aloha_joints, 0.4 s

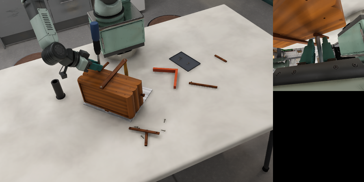R joints 77 59 47 104 -10 68 -130, 312 -200 188, -18 71 -68, -97 -25 0, 22. Camera 1239 -337 920, -67 22 -70, 39 92 -8
[1.336, 1.021, 0.828, 1.822, -0.167, 1.195, -2.274, 0.23]

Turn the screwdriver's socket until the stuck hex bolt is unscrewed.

[1.444, 0.983, 0.830, 1.933, -0.057, 1.012, -2.191, 0.23]
